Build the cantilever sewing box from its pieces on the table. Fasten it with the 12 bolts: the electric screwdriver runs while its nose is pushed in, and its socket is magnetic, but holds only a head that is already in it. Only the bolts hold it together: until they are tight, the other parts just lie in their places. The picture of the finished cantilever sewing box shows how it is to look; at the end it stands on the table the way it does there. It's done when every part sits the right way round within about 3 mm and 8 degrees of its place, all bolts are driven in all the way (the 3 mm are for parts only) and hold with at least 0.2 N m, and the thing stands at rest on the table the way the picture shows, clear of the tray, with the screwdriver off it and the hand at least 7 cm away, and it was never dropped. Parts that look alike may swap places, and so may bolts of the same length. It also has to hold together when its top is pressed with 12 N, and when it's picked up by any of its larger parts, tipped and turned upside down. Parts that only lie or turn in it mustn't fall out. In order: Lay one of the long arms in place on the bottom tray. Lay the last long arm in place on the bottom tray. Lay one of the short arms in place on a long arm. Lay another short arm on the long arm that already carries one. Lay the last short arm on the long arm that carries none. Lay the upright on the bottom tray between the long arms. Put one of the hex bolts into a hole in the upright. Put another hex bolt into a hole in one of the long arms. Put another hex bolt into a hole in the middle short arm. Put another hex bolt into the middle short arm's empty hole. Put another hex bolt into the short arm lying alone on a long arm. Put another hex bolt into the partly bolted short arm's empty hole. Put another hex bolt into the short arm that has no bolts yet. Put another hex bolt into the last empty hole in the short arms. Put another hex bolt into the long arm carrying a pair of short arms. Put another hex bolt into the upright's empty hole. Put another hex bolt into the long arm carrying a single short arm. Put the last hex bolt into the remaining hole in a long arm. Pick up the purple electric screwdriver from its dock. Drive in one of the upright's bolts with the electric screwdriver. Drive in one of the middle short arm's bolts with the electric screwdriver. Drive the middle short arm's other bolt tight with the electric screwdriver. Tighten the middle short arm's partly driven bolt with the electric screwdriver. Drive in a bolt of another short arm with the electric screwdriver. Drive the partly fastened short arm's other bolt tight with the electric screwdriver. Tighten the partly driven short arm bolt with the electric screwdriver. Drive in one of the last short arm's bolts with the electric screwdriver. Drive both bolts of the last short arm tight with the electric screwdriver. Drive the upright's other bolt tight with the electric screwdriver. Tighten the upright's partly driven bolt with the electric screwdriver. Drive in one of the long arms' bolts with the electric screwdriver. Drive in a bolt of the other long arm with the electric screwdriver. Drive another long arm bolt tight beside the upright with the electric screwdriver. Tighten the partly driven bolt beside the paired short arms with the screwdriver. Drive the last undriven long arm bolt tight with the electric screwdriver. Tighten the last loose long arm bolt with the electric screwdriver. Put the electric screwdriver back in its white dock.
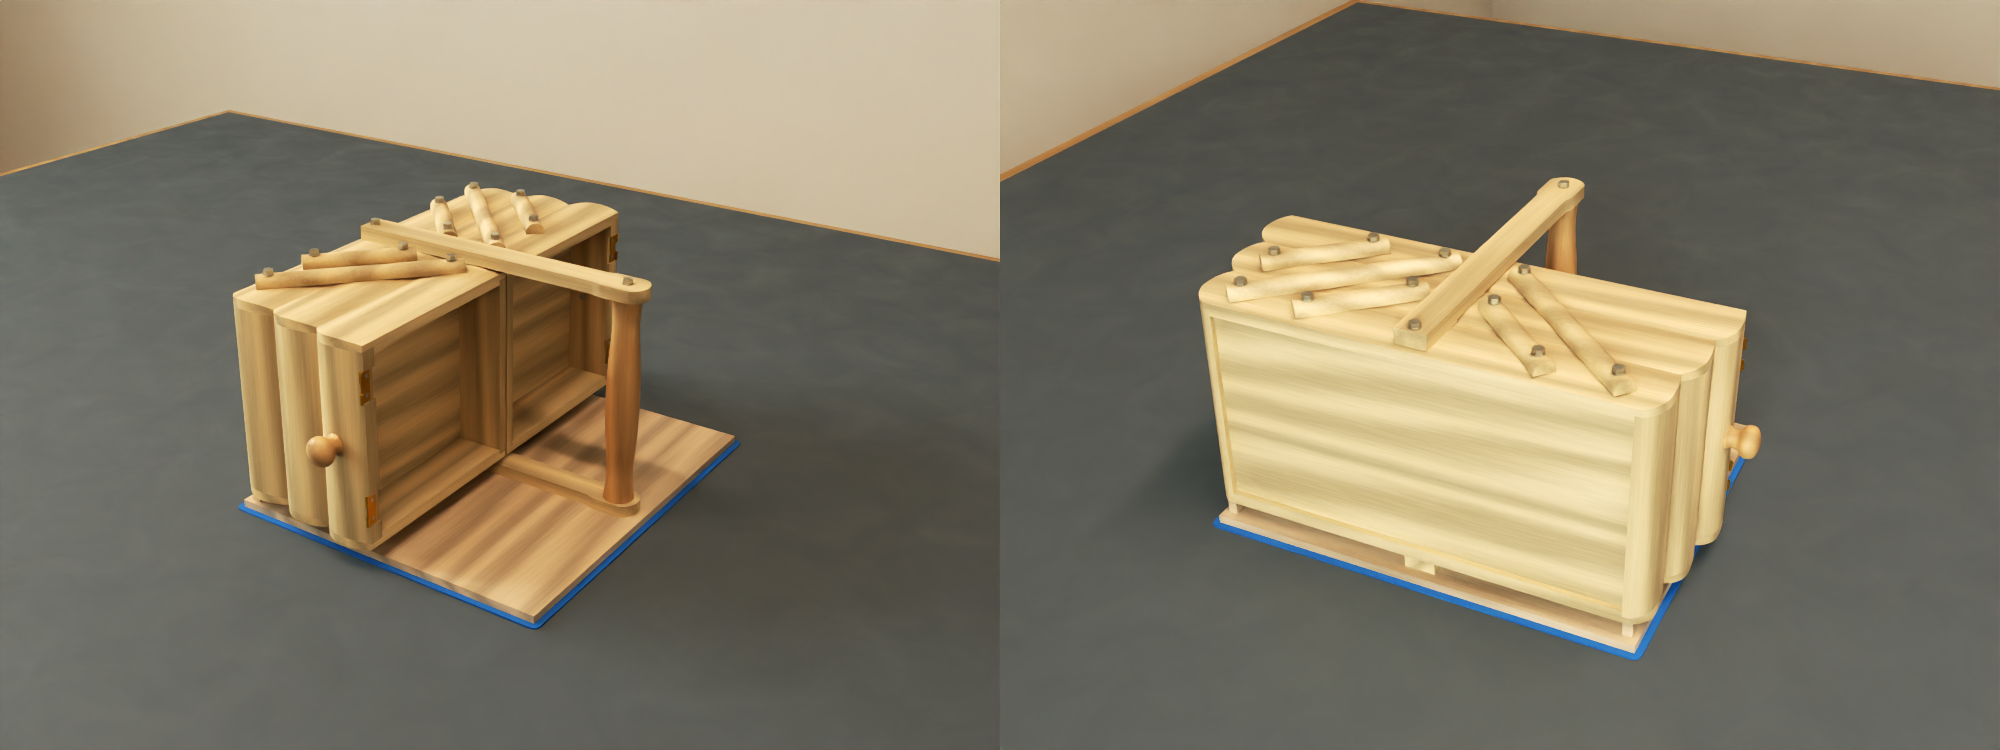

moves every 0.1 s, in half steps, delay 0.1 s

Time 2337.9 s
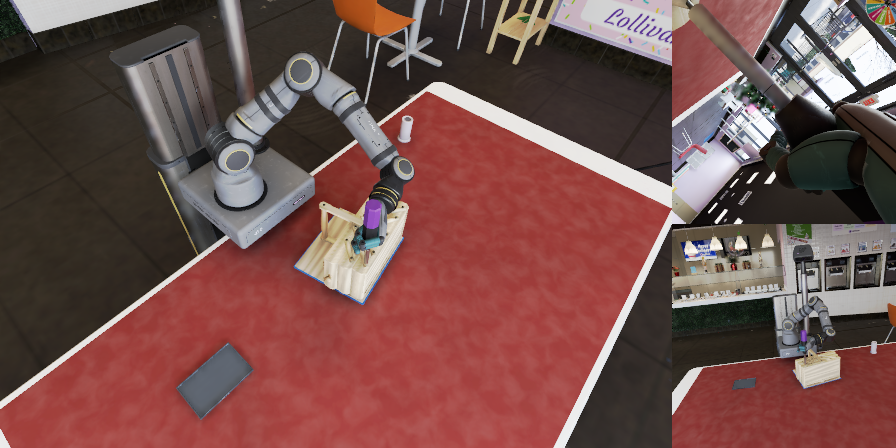C552 R514670370412508454547506412000t531555585i516529561m505528560e489628461

hold
hold
hold
hold
hold
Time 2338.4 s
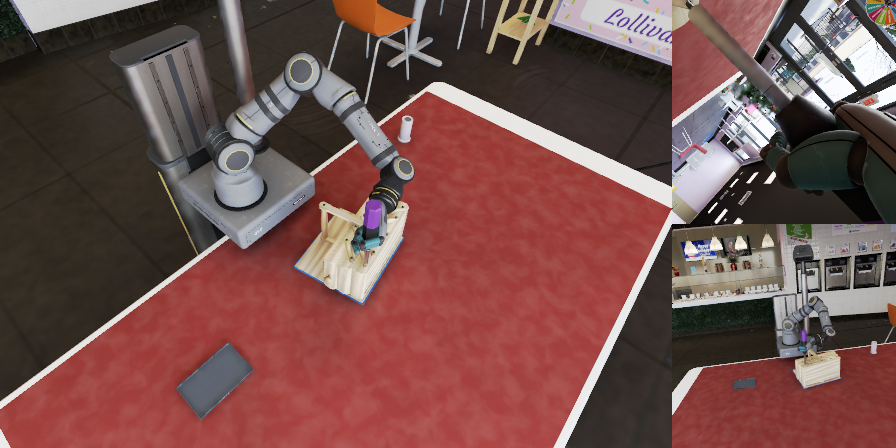C552 R514670370412508454547506412000t531555586i516529561m504528560e489628461

hold
Rm500509487
hold
hold
hold
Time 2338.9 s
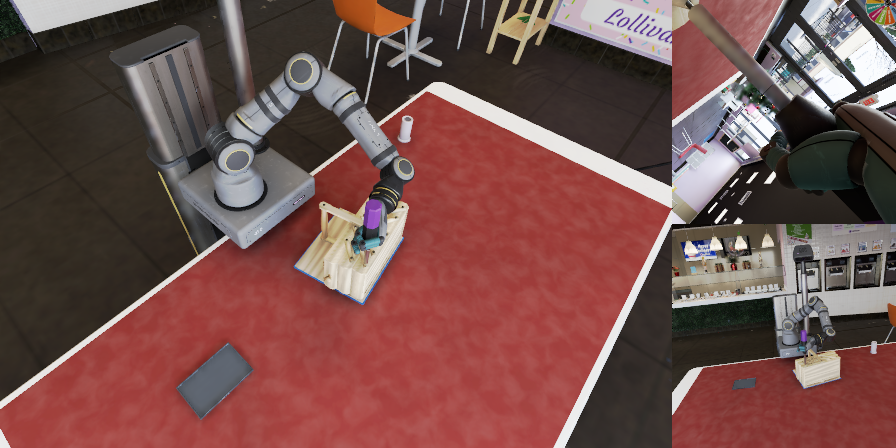C552 R514670370412508454547506412000t531555586i516529561m504528560e489628461

Rt498506496m501509487
Ri501508482
hold
hold
hold
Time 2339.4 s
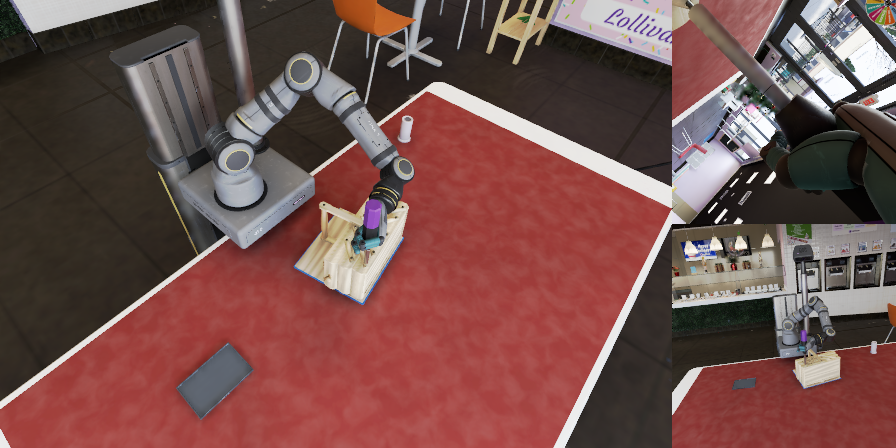C552 R514670370412508454547506412000t531555585i516529561m505528560e489628461

hold
hold
Rm500509487
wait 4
Rm499509487
hold
Ri502508483
hold
hold
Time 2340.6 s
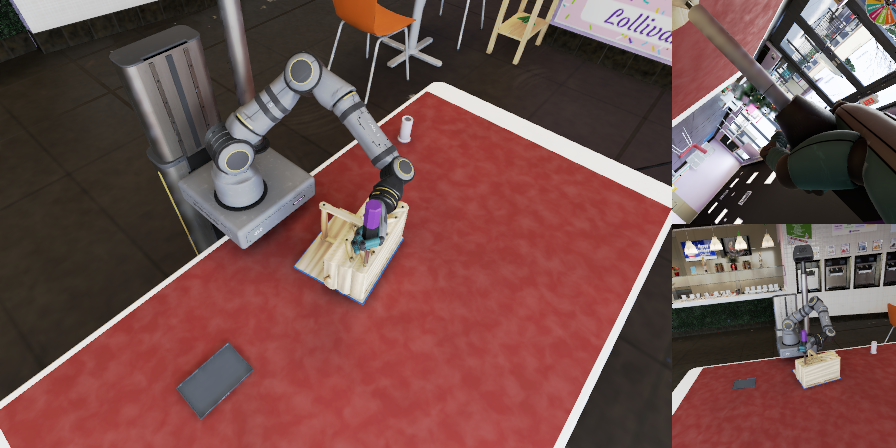C552 R514670370412508454547506412000t531555585i516529561m504528560e489628461

hold
hold
Rm500509487
hold
hold
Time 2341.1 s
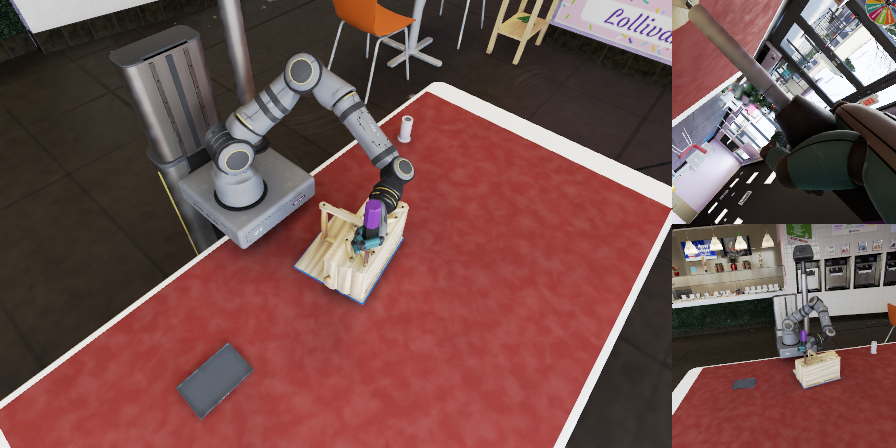C552 R514670370412508454547506412000t531555585i516529561m504528560e489628461

hold
Rm501509487
R499498498
hold
R499500498
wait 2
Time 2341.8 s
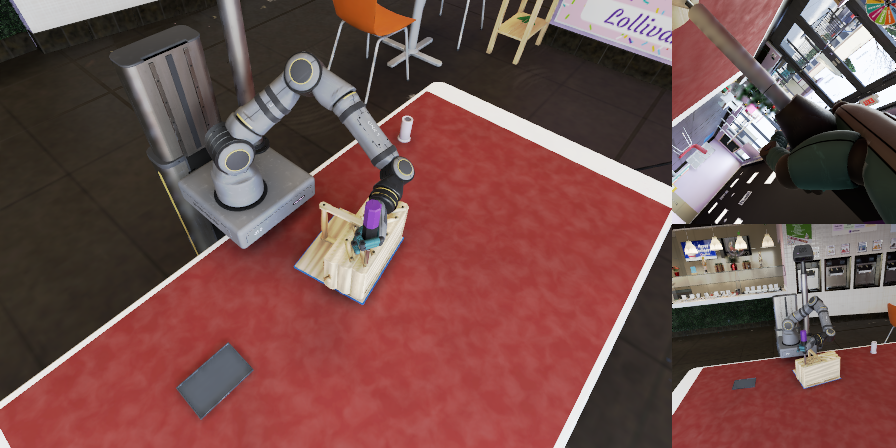C552 R514670370412508454547506412000t531555585i516529561m505528560e489628461

hold
hold
hold
Rm500509486
Rt497506496
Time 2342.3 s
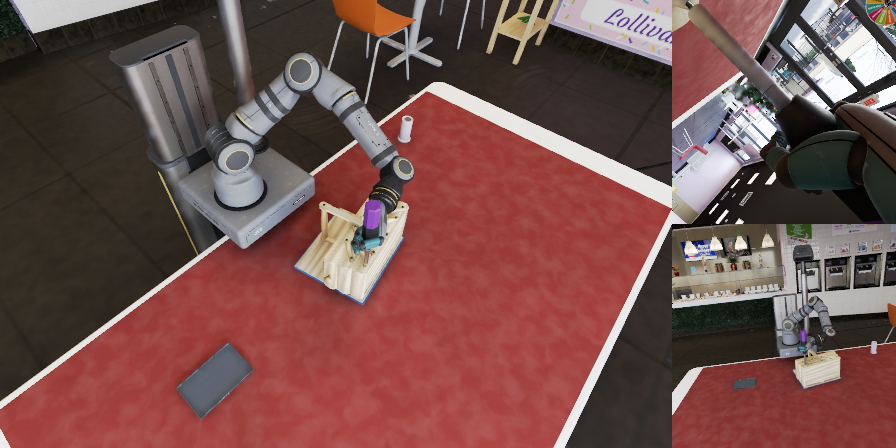C552 R514670370412508454547506412000t531555585i516529561m505528560e489628461

hold
hold
Rm499510487
hold
hold
hold
hold
Rm500510487
hold
hold
Rm501510487
hold
Rt498506497
hold
hold
hold
hold
hold
Rm500510487
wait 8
Ri501508483
hold
Rm499510487
hold
hold
hold
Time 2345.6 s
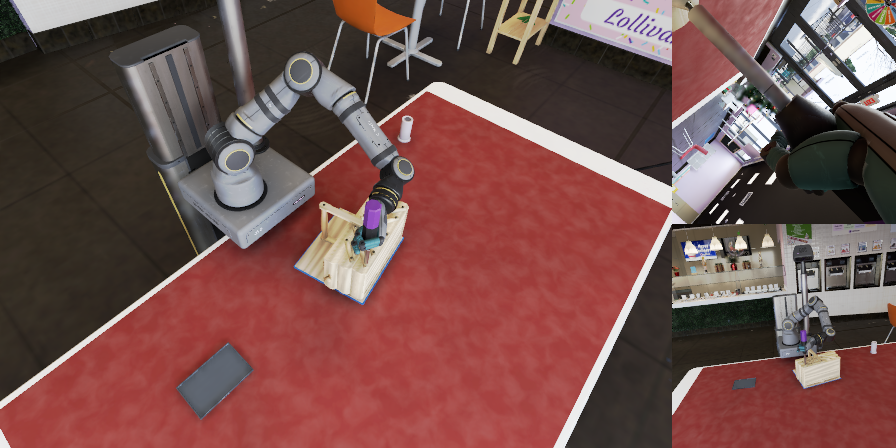C552 R514670370412509454547506412000t530555586i516529561m504528560e489628461

hold
Rm500510488
hold
hold
Rm501510487
hold
hold
Ri502508482
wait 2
R499500498
R499502498
R499506498t498506496
R499508498
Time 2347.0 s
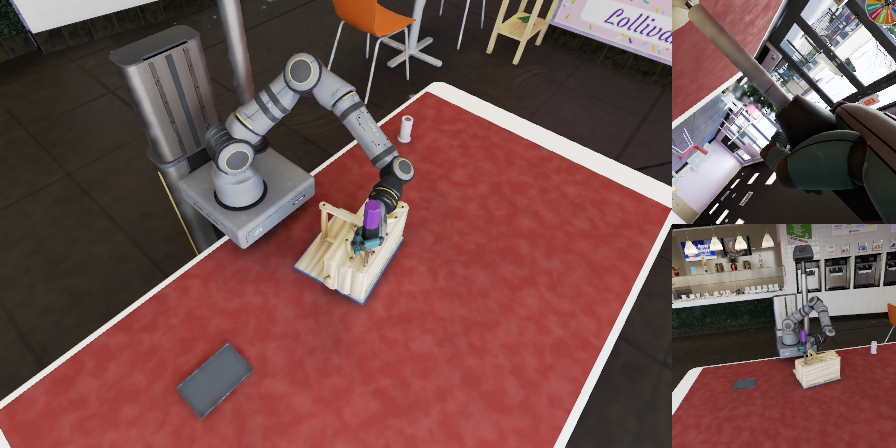C552 R514670370412509454547506412000t531555586i516529561m505528560e489628461

R499508498
hold
hold
hold
hold
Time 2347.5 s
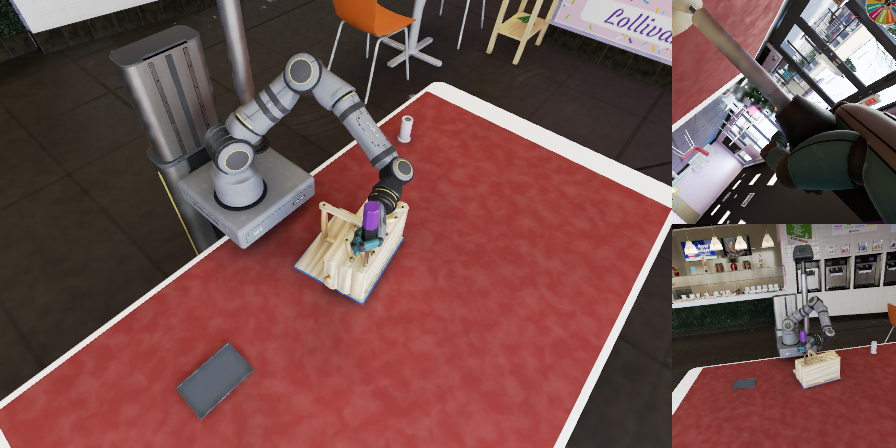C552 R514671370412510454547506412000t531555585i516529561m505528560e489628461

hold
hold
Ri502508483m500509487
Rt498505497
hold
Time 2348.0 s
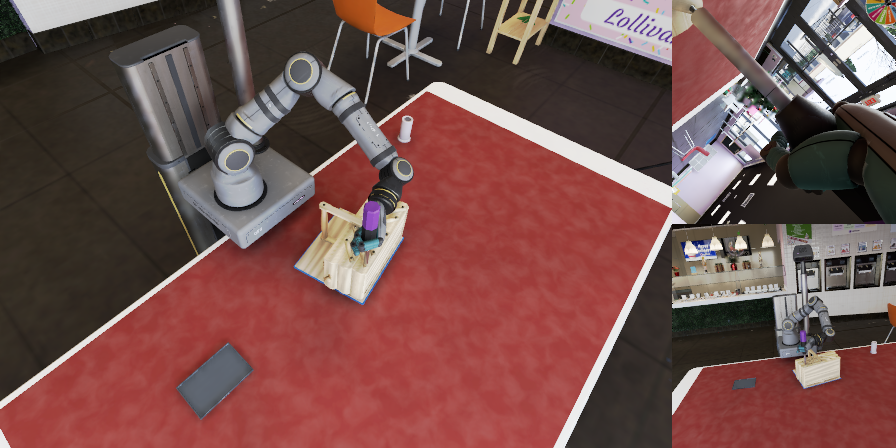C552 R514671370412510454547506412000t531555585i516529561m505528560e489628461

hold
hold
hold
hold
R500500500
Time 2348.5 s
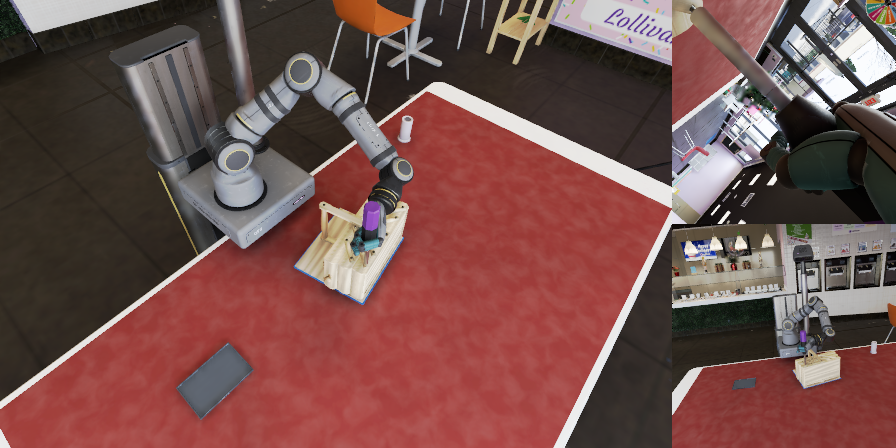C552 R514671370412510454547506412000t531555585i516529561m505528560e489628461

R500496500
hold
R500496498
hold
hold
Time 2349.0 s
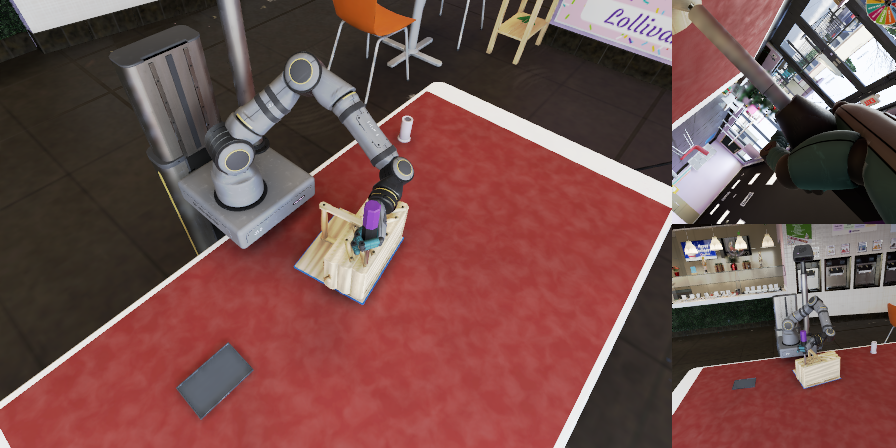C552 R514670370412509454547506412000t531555585i516529561m505528560e489628461

hold
hold
hold
hold
Rm499509487
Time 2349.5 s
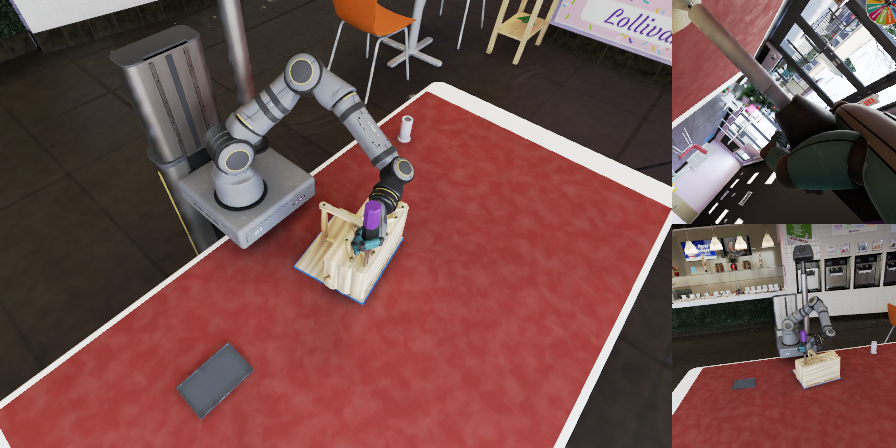C552 R514670370412508454547506412000t531555585i516529561m505528560e489628461

hold
hold
hold
hold
Rm500509487
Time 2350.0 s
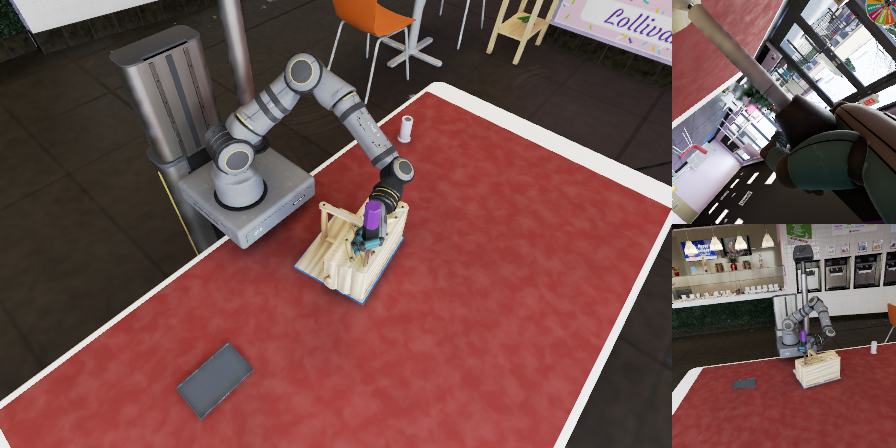C552 R514670370412508454547506412000t531555585i516529561m504528560e489628461

hold
hold
hold
hold
Rm501509487
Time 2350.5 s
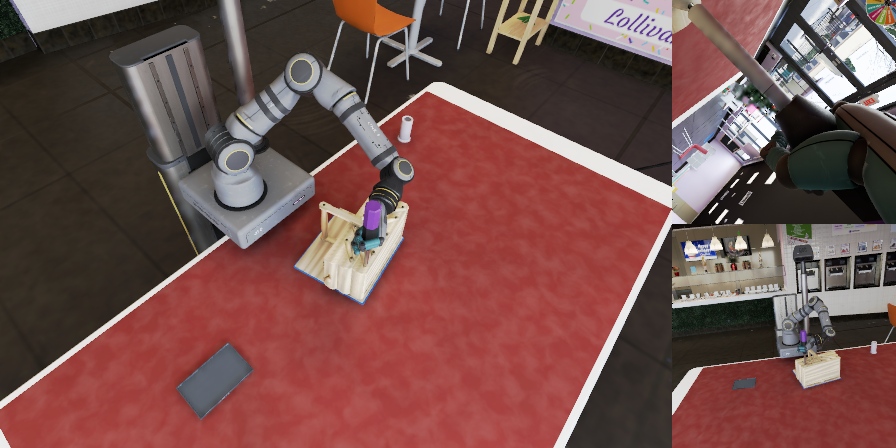C552 R514670370412508454547506412000t531555585i516529561m504528560e489628461

hold
hold
hold
hold
hold
